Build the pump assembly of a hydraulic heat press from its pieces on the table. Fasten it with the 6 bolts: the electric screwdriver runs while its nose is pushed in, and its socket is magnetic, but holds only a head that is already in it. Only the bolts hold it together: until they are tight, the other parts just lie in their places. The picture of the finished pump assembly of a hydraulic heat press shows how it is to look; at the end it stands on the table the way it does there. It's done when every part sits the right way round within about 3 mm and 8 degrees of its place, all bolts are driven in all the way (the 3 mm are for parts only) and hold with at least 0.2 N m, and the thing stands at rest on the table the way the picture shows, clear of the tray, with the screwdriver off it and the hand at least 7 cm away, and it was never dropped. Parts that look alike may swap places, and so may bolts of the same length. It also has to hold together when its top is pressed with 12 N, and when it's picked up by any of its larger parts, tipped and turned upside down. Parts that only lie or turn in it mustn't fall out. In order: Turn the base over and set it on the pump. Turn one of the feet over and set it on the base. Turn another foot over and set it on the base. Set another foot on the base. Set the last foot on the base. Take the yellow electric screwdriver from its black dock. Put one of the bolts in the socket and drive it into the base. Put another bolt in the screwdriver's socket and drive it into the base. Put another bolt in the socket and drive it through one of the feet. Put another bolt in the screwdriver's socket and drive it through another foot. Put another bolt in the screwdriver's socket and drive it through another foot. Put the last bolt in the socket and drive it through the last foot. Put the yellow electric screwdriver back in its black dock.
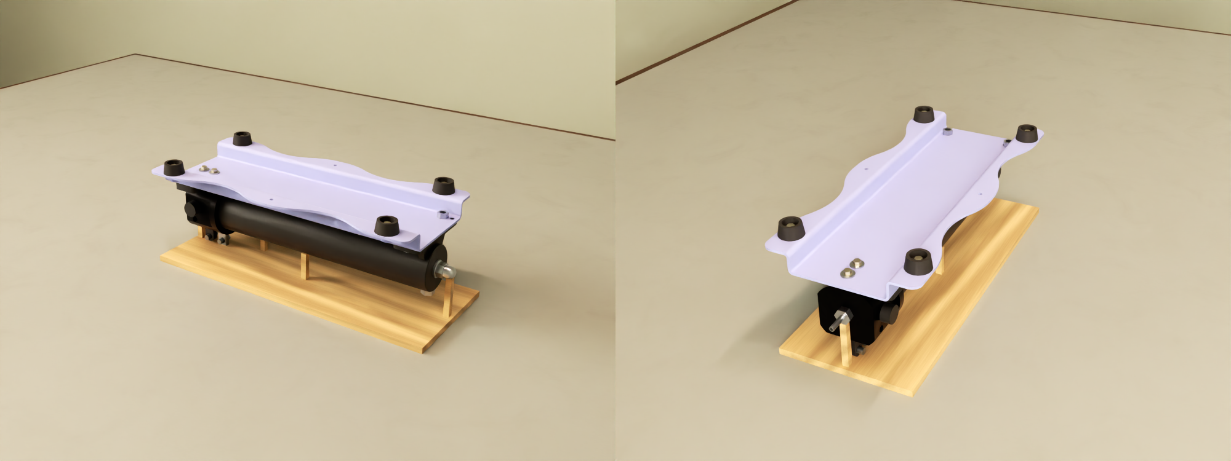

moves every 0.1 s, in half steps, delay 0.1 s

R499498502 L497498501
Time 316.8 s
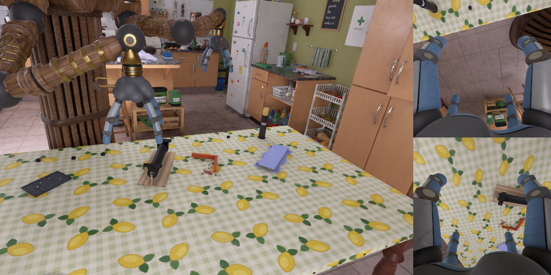C525 R447581446500600500559500580196t500390679i609500679m500609679r391500679e351551437 L520559645500600500440500420195t500610679i610500679m500390679r390500679e475509554

hold
hold
L499500502
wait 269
B500503497
B501510489
B502521478
R500498504 B504532467
B505542458
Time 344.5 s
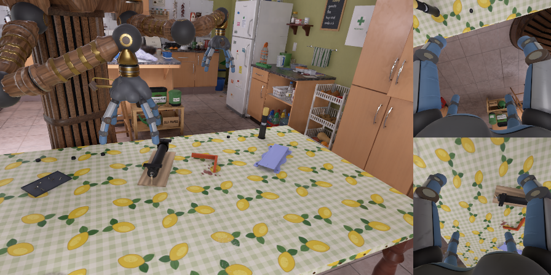C525 R444582445500600501562500578196t500390679i609500679m500609679r391500679e349551440 L524558642500600501437501422195t500610679i610500679m500390679r390500679e477509553

B506550450
B507556443
B509559438
B509561436
B509561436
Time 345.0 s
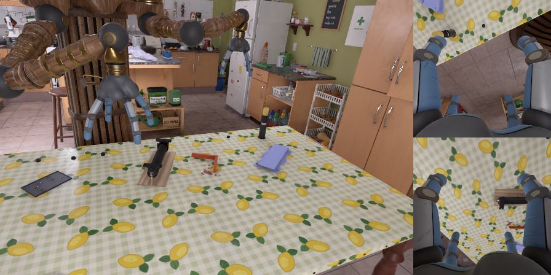C525 R434581448500600500577500564196t500390679i609500679m500609679r391500679e338551461 L552559624500600500423500436195t500610679i610500679m500390679r390500679e487509546

B508559438
L498498504 B508555443
B506548449
B505540457
B504531467
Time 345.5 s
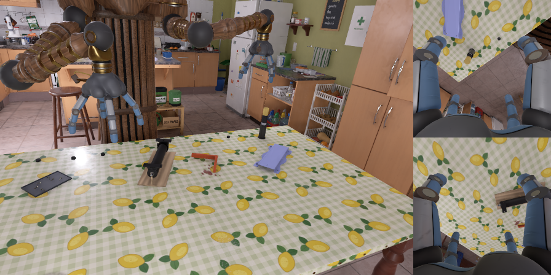C525 R422581452500600500589500545196t500390679i609500679m500609679r391500679e331551487 L577559597500600500411500455195t500610679i610500679m500390679r390500679e495509536

B502521478
B501510489
hold
hold
hold
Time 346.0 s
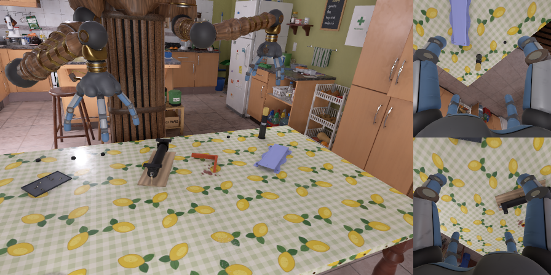C525 R418581454500600500592500538196t500390679i609500679m500609679r391500679e330551495 L583559587500600501407500462195t500610679i610500679m500390679r390500679e497509532

hold
hold
hold
hold
hold
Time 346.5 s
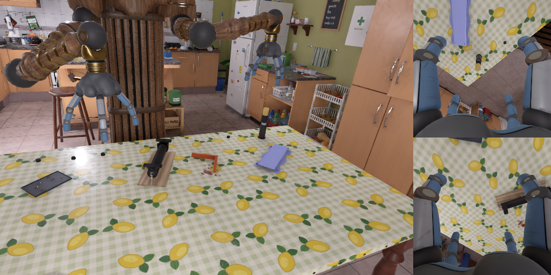C525 R417582453500600500592500538196t500390679i609500679m500609679r391500679e330551495 L583559587500600500407500462195t500610679i610500679m500390679r390500679e497509532

hold
hold
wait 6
R499490502 L499492502
R499476502e505478498 L499478502e498482499
R499462502e504460500 L499462502e498464499
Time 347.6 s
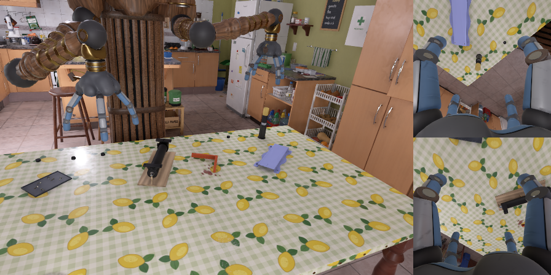C525 R417580453500600500592500538196t500390679i609500679m500609679r391500679e330551495 L583557587500600501407500462195t500610679i610500679m500390679r390500679e497508532

R500452504e504448500 L498452504e498454499
R500446504e504444500 L498446504e498448499
R499438502e504438500 L501440503e498442499
R499436502e505434503 L501436503e498440499
R499438502e506434505 L499438502e497442501
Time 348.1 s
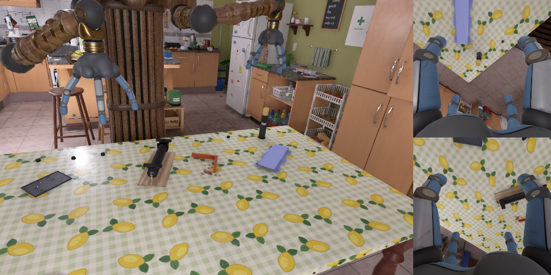C525 R417565453500600500592500538196t500390679i609500679m500609679r391500679e330537494 L583542587500600500407500462195t500610679i610500679m500390679r390500679e497494532

R499444502e507438508 L499444502e497448501
R499452502e508446511 L499452502e497456501
R498464504e507458512 L498464504
R500478504e507472512 L501480503
R501490503 L501492503e498498499
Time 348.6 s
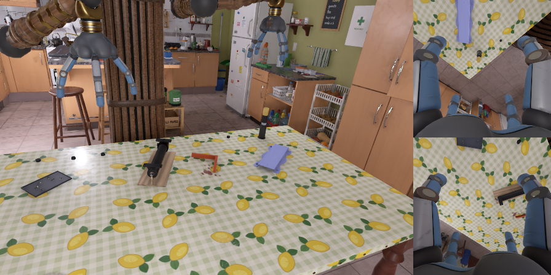C525 R417552453500600500592500538196t500390679i609500679m500609679r391500679e330523494 L583529587500600500407500462195t500610679i610500679m500390679r390500679e497480532

Re506496505
Le497508501
Re505492503
hold
hold
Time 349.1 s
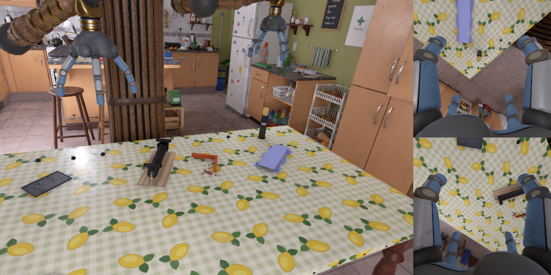C525 R417552453500600501592500538196t500390679i609500679m500609679r391500679e330521495 L583530587500600501407500462195t500610679i610500679m500390679r390500679e497479532

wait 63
Ri502500499r498500499
Ri510500496r490500496
Ri521500490r479500490
Ri525500487r475500487
Ri521500487r479500487
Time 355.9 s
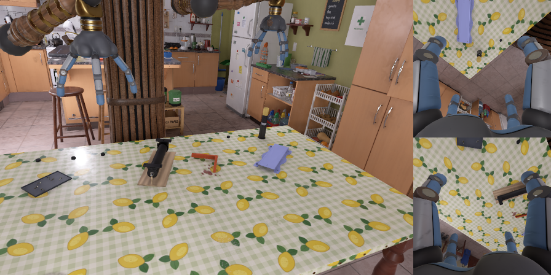C525 R417552453500600500592500538196t500390679i620500675m500609679r380500675e330521495 L583529587500600500407500462195t500610679i610500679m500390679r390500679e498480532

Ri516500488r484500488
Ri510500492r490500492
hold
hold
hold
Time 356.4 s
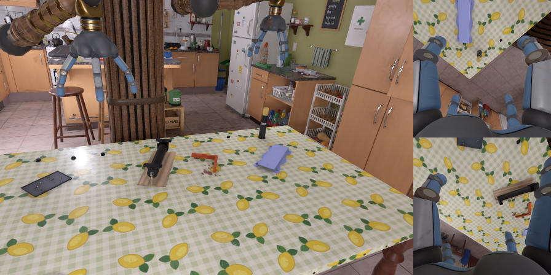C525 R417552453500600500592500538196t500390679i646500658m500609679r354500658e330521495 L583529587500600500407500462195t500610679i610500679m500390679r390500679e498480532

hold
L500498504
L504496506499500497500
L510494507500500496500
L513492511501500494500e502514501
L514490511502498492500
L516490512502498492500e505522503
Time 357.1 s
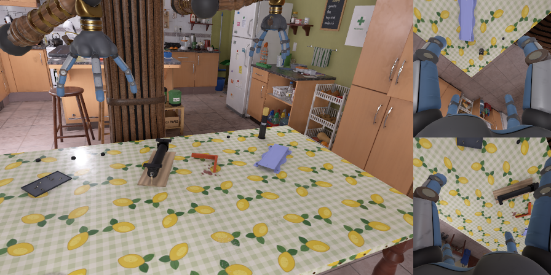C525 R417552453500600500592500538196t500390679i646500658m500609679r354500658e330521495 L585528588504600501408504462195t500610679i610500679m500390679r390500679e498481532

L520486514502500492500e509528504
L522484515501500489500e509528504
L524482514502500487500e508528506
L525482517503500486500e510534507
L529478518503500484500e510534507
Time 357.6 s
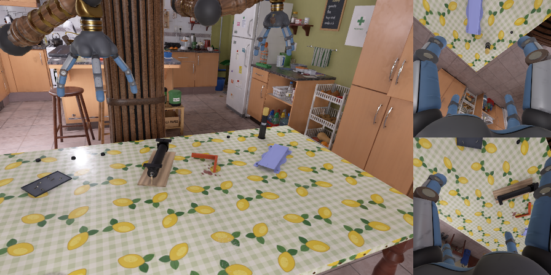C525 R417552453500600500592500538196t500390679i646500658m500609679r354500658e330522495 L592523591514599503409514462195t500610679i610500679m500390679r390500679e502487534

L529478518503502484500e513538511
L531474515503502484500e513538511
L530472517504502482500e512542512
L531470515505504480500e513546515
L531468513506506478500e513546515
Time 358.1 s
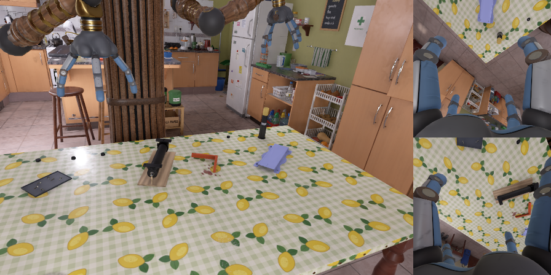C525 R417552453500600500592500538196t500390679i646500658m500609679r354500658e330522495 L601516596529595507412530464195t500610679i610500679m500390679r390500679e506496537

L530468512506506478500e514550518
L529464510508508479500e515552520
L529464505508510479500e513554524
L526466501508510479500e512556526
L524466496510512478500e511558528
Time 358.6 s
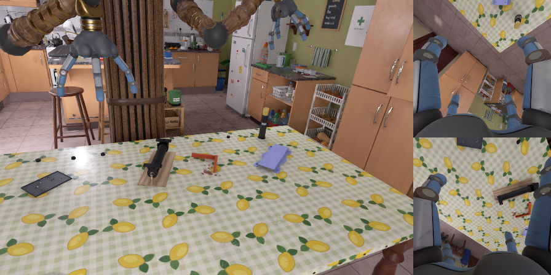C525 R417552453500600500592500538196t500390679i646500658m500609679r354500658e330522495 L610507597548587511417549474195t500610679i610500679m500390679r390500679e511509542

L522468491510514478500e512560530
L519468485510516478500e510560534
L516472481512518479500e508560537
L514476476513520482500e506562538
L510482469515522483500e507562541
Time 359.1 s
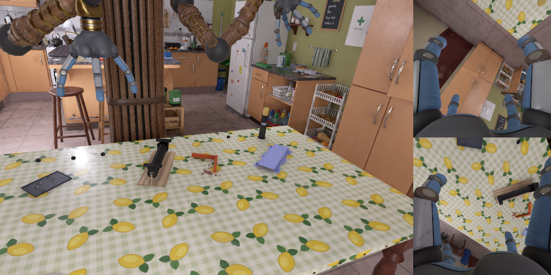C525 R417552453500600500592500538196t500390679i646500658m500609679r354500658e330522495 L616498593565575512425566492195t500610679i610500679m500390679r390500679e515525551

L505488462515524483500e503564544
L499494455514524485500e500562547
L497500452515526487500e499560548
L492510447517528488500e497562552
L487518445516530490500e495562556
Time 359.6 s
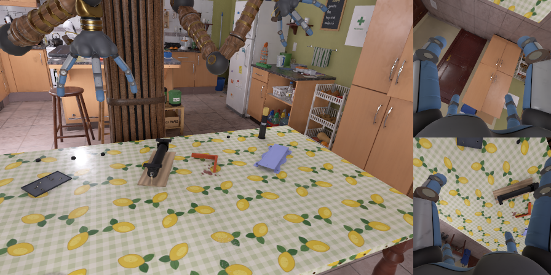C525 R417552453500600500592500538196t500390679i646500658m500609679r354500658e330521495 L618496580577564507436575520195t500610679i610500679m500390679r390500679e517541564

L482526440515532492500e494560557
L481532439515532492500e494558562
L480536441512530493500e498554568
L481534448505526494500e505546567
L486528460500520496500e511536561
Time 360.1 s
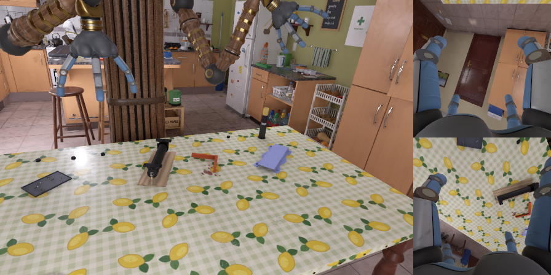C525 R417552453500600500592500538196t500390679i646500658m500609679r354500658e330521495 L613504562582557494452574547195t500610679i610500679m500390679r390500679e516557581

L495518473495514496500e516524554
L503508484491510496500e520514550
L507504490490508497500e522510546
L507500495487504498500e524506543
L508500497487502500500e524506543
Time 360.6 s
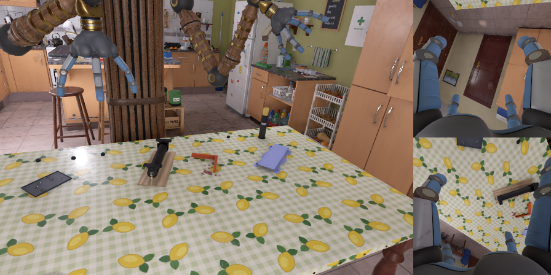C525 R417552453500600500592500538196t500390679i646500658m500609679r354500658e330522495 L613508554583554483459578548195t500610679i610500679m500390679r390500679e520564596

L509502500487502500500e522506542
L508506502487502500500e519506543
L504508500488504501500e517506542
L503512499490504502500e516506541
L501516498489502504500e513504542
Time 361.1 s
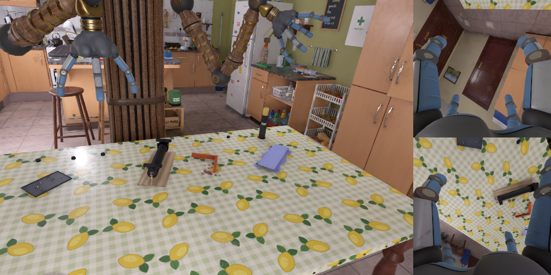C525 R417552453500600500592500538196t500390679i646500658m500609679r354500658e330522495 L615511553582552476459583539195t500610679i610500679m500390679r390500679e526565608

L501520494488504505500e511504541
L499524488492506507500e512502539
L495530482496508509500e514500536
L493538470497512510500e516496535
L489548455503518512500e525492532
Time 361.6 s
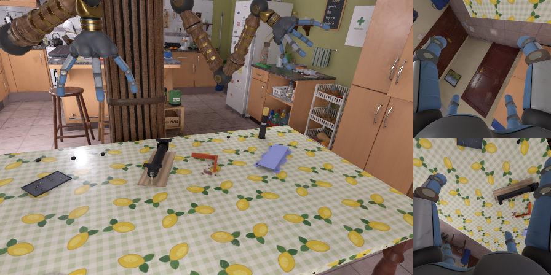C525 R417552453500600500592500538196t500390679i646500658m500609679r354500658e330521495 L614518549577555468456582535195t500610679i610500679m500390679r390500679e529566619

L484558441510526516500e532484526
L480566432515530519500e537476520
L477574433520532519500e541470516
L474578439523534520500e543466512
L473580447525534521500e545462508
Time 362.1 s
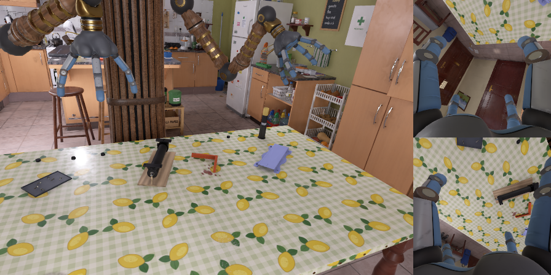C525 R418552453500600500592500538196t500390679i646500658m500609679r354500658e330522495 L609538531558571460455569557195t500610679i610500679m500390679r390500679e537562627

L474580458526532519500e543462508
L477578473526530519500e541462507
L479574488526526519500e539462506
L481570498524522519500e536462504
L486566506523520518500e533464505
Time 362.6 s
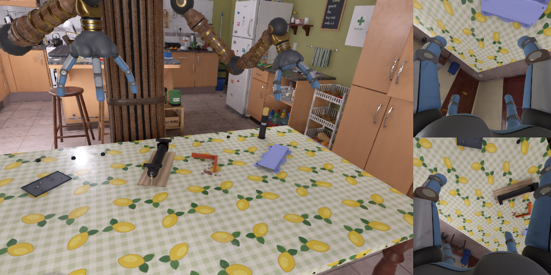C525 R418552453500600500592500538196t500390679i646500658m500609679r354500658e330522495 L602561522534589468463543582195t500610679i610500679m500390679r390500679e548552630

L489562514523518518500e531464504
L490556520521514517500e530466503
L493550523519512516500e525468503
L496544527517510515500e523472502
L497540530515508514500e521474503
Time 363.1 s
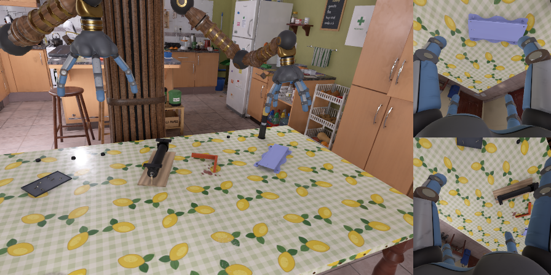C525 R418552453500600500592500538196t500390679i646500658m500609679r354500658e330522495 L600579527516597484471520593195t500610679i610500679m500390679r390500679e555544633

L499534530514506513500e517476502
L499528529512504512500e515476501
L498524528511502510500e513480500
L499520526509502509500e512482499
L500516522507502508500
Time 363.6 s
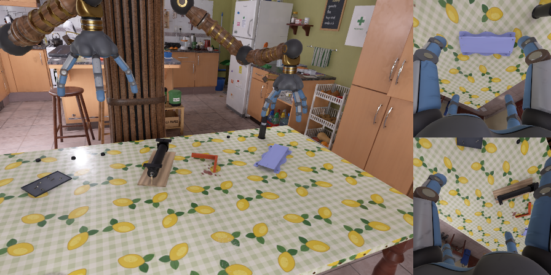C525 R418552454500600500592500538196t500390679i646500658m500609679r354500658e330522495 L599588536505600495473506596195t500610679i610500679m500390679r390500679e560538635

L500512518506502505500e509486495
L499508515505502504500
L498504513504500502500
L498502508502500501500
hold
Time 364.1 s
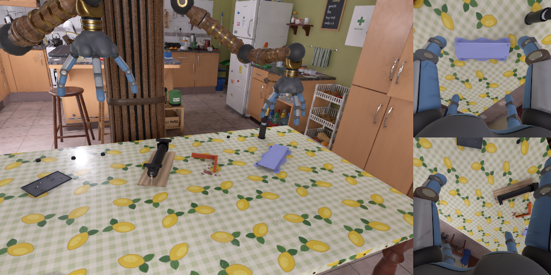C525 R418552454500600500592500538196t500390679i646500658m500609679r354500658e330522495 L600592540500600500475500597195t500610679i610500679m500390679r390500679e561536636

hold
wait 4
R492504503e496496500
R484508506e484492501
R471518508e467490504
R458530509e452488508
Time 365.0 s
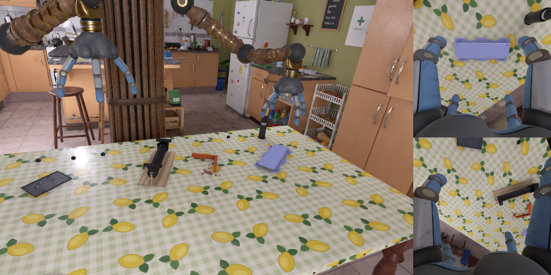C525 R416553454500600500592500538196t500390679i646500658m500609679r354500658e328521495 L600592540500600500475500597195t500610679i610500679m500390679r390500679e561536636

R446542510e434478512 Le506492492
R438552512e421462515
R434554512e418448518
R432556512e425456521
R428558512 L497498501
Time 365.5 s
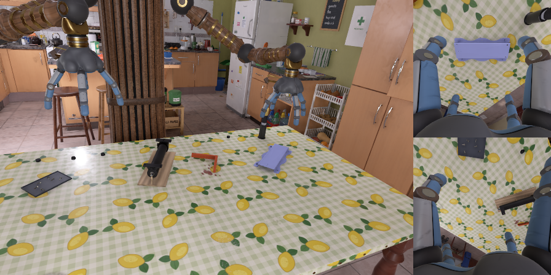C525 R402566456499600500592500538196t500390679i646500658m500609679r354500658e309513499 L600592540500600500475500597195t500610679i610500679m500390679r390500679e562535637

R427560513e444524542
R428560516
R428560516
R430560515
R433558514
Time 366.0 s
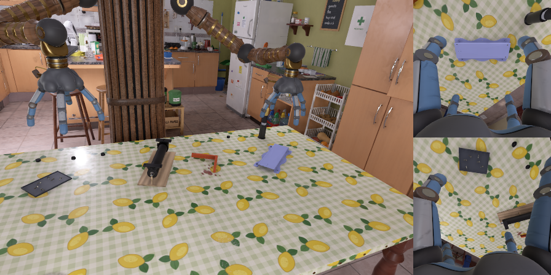C525 R382583460500600500592500538196t500390679i646500658m500609679r354500658e291517512 L600592540500600500475500597195t500610679i610500679m500390679r390500679e562535637

R443552512498500499500e467516540
R452542508
R466528506
R481516506
R491506505
